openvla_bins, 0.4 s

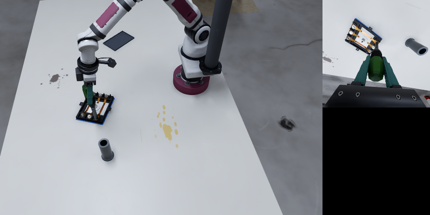R -272 -39 980, -19 66 73, 31 74 -59, 34. Camera 1661, 1 -62 -78

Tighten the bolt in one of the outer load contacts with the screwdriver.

127 129 129 128 128 128 0
